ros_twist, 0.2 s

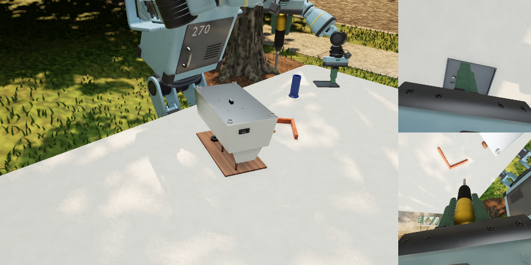R 489 -69 397, -23 38 -89, -85 -53 -1, 31. L 395 604 31, 17 -16 -97, -67 -74 1, 0. Base. Camera 1072 -947 620, -63 59 -51, 67 74 1

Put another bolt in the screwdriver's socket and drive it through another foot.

right_twist: {linear: {x: -0.045, y: 0.067, z: 0.003}, angular: {x: 0.16, y: 0.14, z: -0.18}}
right_gripper: {position: 0.000}
left_twist: {linear: {x: 0.000, y: 0.000, z: 0.000}, angular: {x: 0.00, y: 0.00, z: 0.00}}
left_gripper: {position: 0.000}
cmd_vel: {linear: {x: 0.000, y: 0.000}, angular: {z: 0.00}}
